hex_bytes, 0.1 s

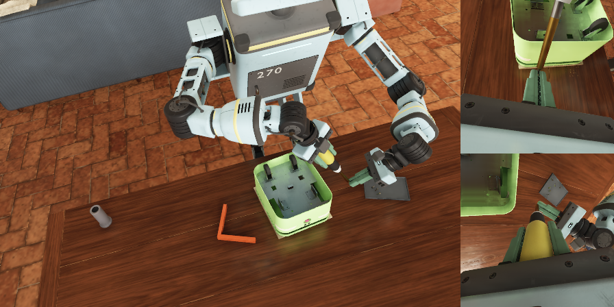R 180 818 628, 50 87 3, 63 -38 68, 36. L 274 961 633, -74 67 -4, -5 0 100, 2. Base. Camera 1862, -10 77 63, 99 13 0

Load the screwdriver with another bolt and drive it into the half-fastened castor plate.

800800800800800800C448008217FB800800800FFF800800800
